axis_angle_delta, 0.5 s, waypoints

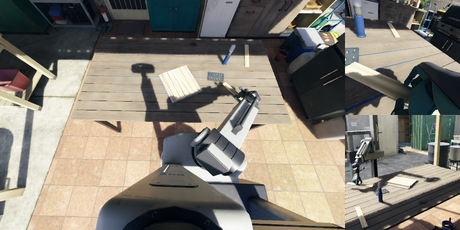R 531 -350 48, 24 29 -93, 65 -76 -7, 12, tips 17 25 104, 17 73 105, 7 32 70, -8 28 65, -17 31 57. Base. Camera 9 171 884, 36 1 -93, 3 -100 0

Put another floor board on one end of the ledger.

position: 11.1 16.3 1.5; rotation: 0.37 -0.01 -0.93 6.9; gripper: 0.0; thumb: 0.1 0.8 -0.3; index: 0.1 -0.9 -0.3; middle: 0.0 0.0 0.0; ring: 0.0 0.0 -0.2; little: 0.1 0.0 0.1
base: 0.0 0.0 0.0
